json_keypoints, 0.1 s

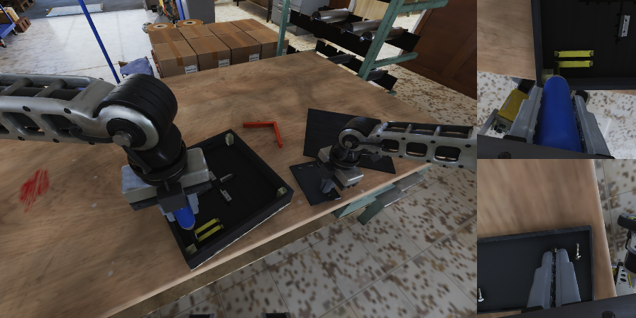R 447 -264 775, 0 0 -100, -94 -35 0, 2. L 292 97 944, 0 0 -100, 33 -94 0, 31. Base. Head -1 48. Camera 118 -1 1274, 67 -1 -75, -1 -100 0
{"right": {"points": [446.7, -264.3, 895.1, 457.4, -260.1, 775.1, 436.8, -267.7, 775.0]}, "left": {"points": [292.0, 97.1, 1063.9, 300.5, 73.3, 943.8, 283.4, 121.6, 944.0]}, "base": [0.0, 0.0, 0.000], "head": [-0.014, 0.842]}

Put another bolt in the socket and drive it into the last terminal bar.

{"right": {"points": [446.8, -264.2, 900.5, 456.4, -260.3, 780.6, 437.7, -267.2, 780.5]}, "left": {"points": [291.8, 97.0, 1060.0, 295.4, 87.8, 939.9, 288.5, 107.1, 940.0]}, "base": [-0.1, 0.0, 0.000]}
